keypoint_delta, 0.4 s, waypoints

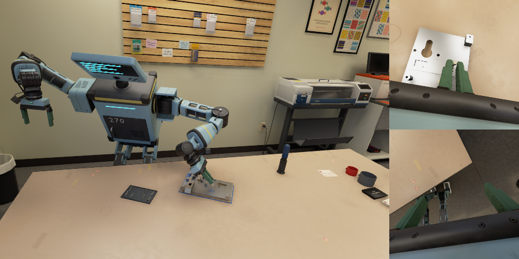R -722 440 1024, 0 100 0, -100 0 7, 110. L 131 656 945, 69 71 -17, -25 1 -97, 8. Base. Camera 731, 3 38 92, 100 -7 0

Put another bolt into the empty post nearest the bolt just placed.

R500500500 L502503501496502500494504491 B500500500
